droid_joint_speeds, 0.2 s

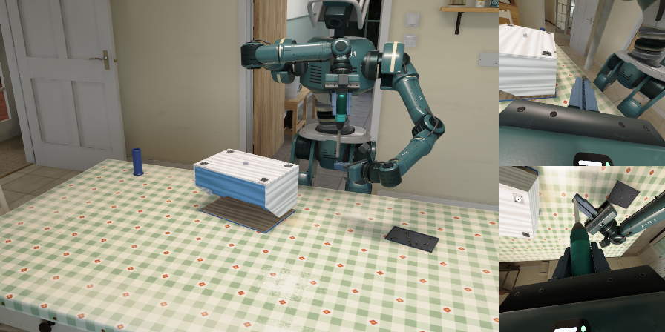R joints 101 6 -84 102 -104 90 -101, 427 82 389, 42 13 -90, -28 96 0, 34. L joints 49 28 -60 58 -46 98 -103, 426 87 202, -56 -81 -17, -82 57 1, 2. Torso joints 471. Base. Camera 1869 270 757, -88 -31 -36, -33 94 0

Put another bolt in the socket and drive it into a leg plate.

[0.00, 0.00, 0.00, 0.00, 0.00, 0.00, 0.00, 0.99, 0.00, 0.02, 0.01, 0.03, 0.01, 0.00, 0.02, 0.96, 0.000, 0.000, 0.000, 0.00]
